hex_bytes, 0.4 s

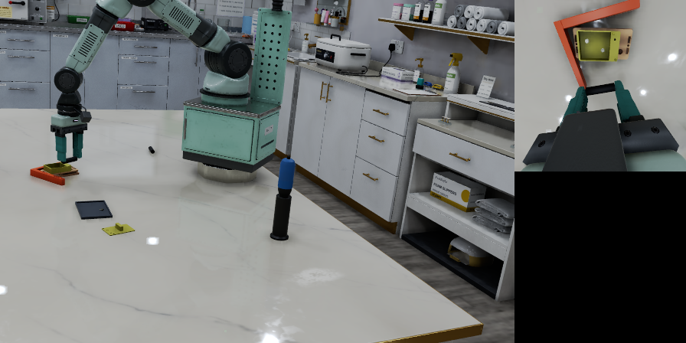R -503 520 1713, 2 100 -1, 53 0 85, 48. Camera 598, 3 29 96, 100 -10 0

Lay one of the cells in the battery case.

B2583384E8077FDA34852
